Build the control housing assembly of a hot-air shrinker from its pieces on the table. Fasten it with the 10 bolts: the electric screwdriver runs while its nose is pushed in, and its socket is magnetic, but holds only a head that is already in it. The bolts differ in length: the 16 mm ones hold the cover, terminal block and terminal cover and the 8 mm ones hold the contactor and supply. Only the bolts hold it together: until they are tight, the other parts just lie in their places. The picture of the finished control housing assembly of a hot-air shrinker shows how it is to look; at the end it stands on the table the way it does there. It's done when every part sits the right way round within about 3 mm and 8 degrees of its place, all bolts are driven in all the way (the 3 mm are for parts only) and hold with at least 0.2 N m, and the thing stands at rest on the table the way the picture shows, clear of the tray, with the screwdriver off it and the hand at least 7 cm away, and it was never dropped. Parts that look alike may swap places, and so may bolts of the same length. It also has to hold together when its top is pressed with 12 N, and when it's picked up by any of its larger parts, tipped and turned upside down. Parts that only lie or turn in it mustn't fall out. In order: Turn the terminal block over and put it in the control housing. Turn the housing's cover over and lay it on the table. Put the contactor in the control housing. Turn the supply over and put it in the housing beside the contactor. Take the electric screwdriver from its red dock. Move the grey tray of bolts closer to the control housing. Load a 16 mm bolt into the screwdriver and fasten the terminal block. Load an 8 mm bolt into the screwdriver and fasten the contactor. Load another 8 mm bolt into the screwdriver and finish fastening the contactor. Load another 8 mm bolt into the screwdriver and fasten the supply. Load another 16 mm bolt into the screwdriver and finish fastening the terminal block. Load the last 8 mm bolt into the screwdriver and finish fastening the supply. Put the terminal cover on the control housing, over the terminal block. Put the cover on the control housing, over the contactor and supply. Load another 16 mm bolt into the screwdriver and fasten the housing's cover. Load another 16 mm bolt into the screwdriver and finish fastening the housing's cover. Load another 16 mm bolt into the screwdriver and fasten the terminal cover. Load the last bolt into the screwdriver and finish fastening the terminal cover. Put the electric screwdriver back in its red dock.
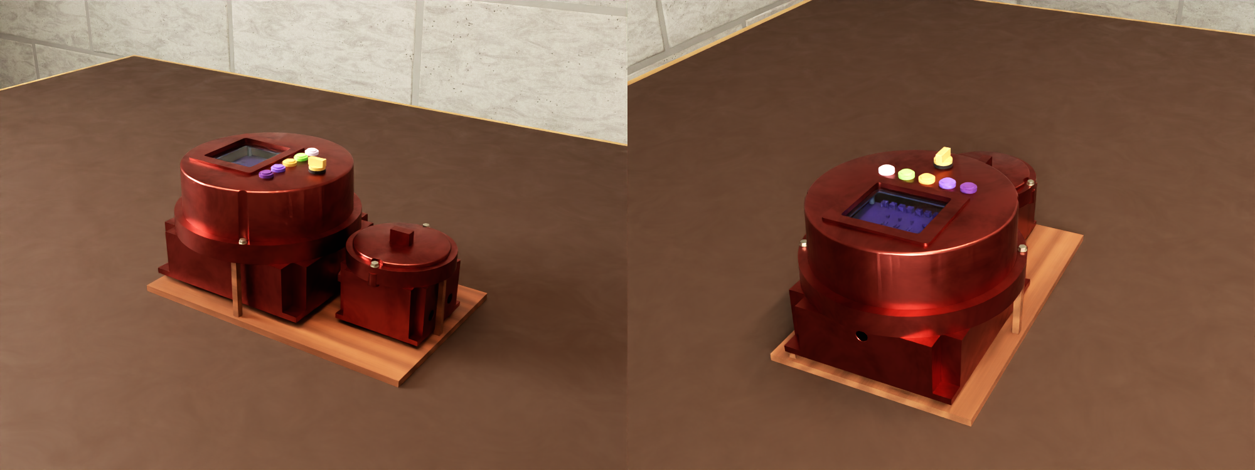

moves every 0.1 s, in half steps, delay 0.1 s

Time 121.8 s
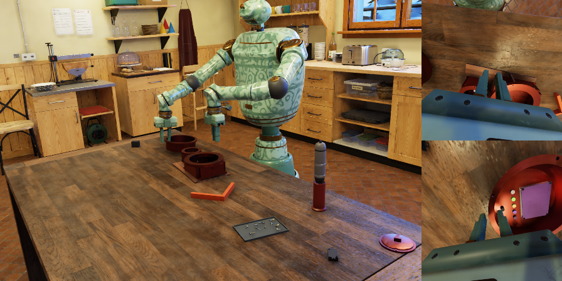C517 R434646719492600497594509534025e469582786 L498633671500600500541500409016e564571642

R500506500
R500504503
hold
hold
R500500500
R500500500500500500475
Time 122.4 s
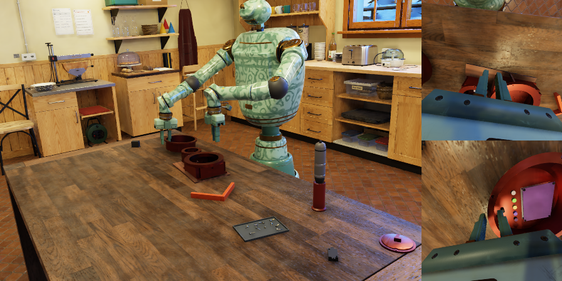C517 R434648719492600497594509534025e470583786 L498633671500600500541500409016e564571642

hold
hold
hold
R502494501498500506500
R504484501496500512500
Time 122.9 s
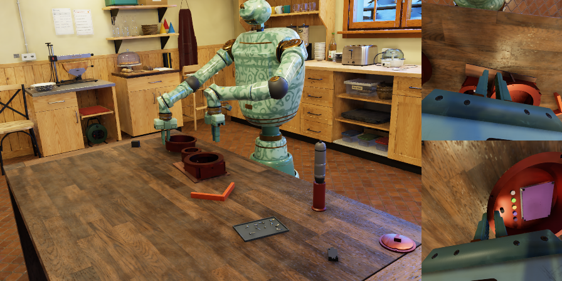C517 R434648719492600497594508534013e470583786 L498633671500600500541500409016e564571642

R508474503493500520500
R512466507491500528500
R518458509489498534500
R523456510489498534500
R526460512489498534500
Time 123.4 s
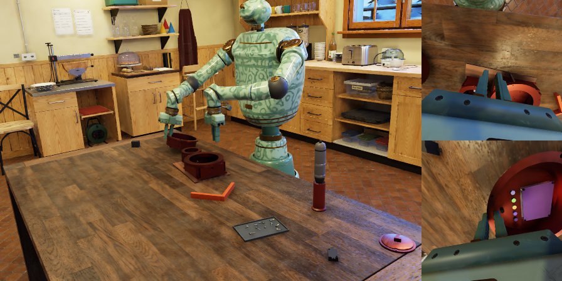C517 R438639721469595489589532532013e468586799 L498633671500600500541500409016e564571642

R527462511489498534500
R530464513489498534500
R533466513490500533500
R536468512490500533500
R539470512490498535500
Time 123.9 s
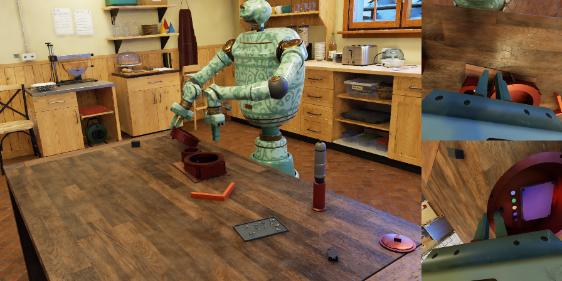C517 R445629723442579479575561526013e471590807 L498633671500600500541500409016e564571642

R539474515489500534500
R541476516490500533500
R539474515491500531500
R533466513492500527500
R524460508494500518500
